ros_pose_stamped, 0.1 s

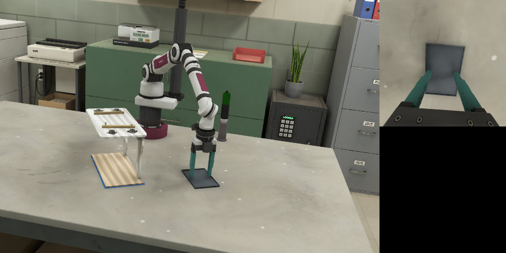R 393 308 24, 0 -1 -100, -51 86 -1, 58. Camera 1778 473 669, -94 -15 -32, -19 98 9
pose: {position: {x: 0.3933, y: 0.3084, z: 0.0238}, orientation: {x: 0.264, y: -0.965, z: 0.005, w: 0.000}}
gripper: {position: 0.0581}

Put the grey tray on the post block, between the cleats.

pose: {position: {x: 0.3932, y: 0.3084, z: 0.0165}, orientation: {x: 0.264, y: -0.965, z: 0.005, w: 0.000}}
